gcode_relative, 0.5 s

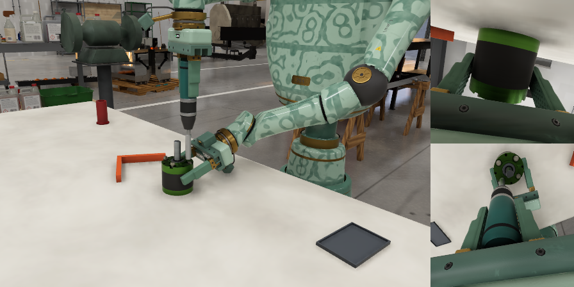R 545 -16 237, 0 0 -100, -24 -97 0, 35. L 556 -40 42, 91 -17 -37, 18 98 0, 72. Base. Camera 1001 544 367, -66 -68 -33, -73 69 3

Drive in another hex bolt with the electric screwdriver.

T1 G91 G1 X35.0 Y-8.1 Z0.6 A0.0 B0.0 C0.0 S0.0
T2 G91 G1 X0.0 Y0.0 Z0.0 A0.0 B0.0 C0.0 S62.2
